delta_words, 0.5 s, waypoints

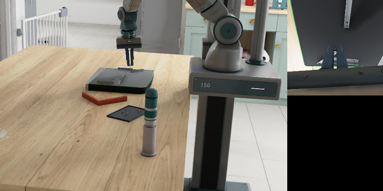R -39 498 2126, 9 100 3, -100 9 -2, 6. Base. Camera 581, 1 29 96, 100 -4 0

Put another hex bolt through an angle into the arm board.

R left 2 down 21 away 54 tipaway 9 cw 8 tipleft 5 close 6 B500500500
